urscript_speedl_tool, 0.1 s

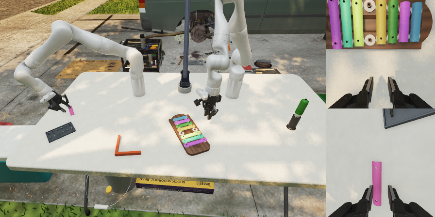R -659 753 976, 34 92 19, -80 39 -46, 30. L 228 707 825, -4 100 -1, -33 0 94, 30. Camera 790, -2 62 78, 100 3 0

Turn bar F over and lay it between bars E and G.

speedl(in_tool([0.000, -0.042, -0.017, -0.47, 0.04, 0.00]), a=5) # right
rq_move(156) # right
speedl(in_tool([0.000, 0.000, 0.000, 0.00, 0.00, 0.00]), a=5) # left
rq_move(166) # left
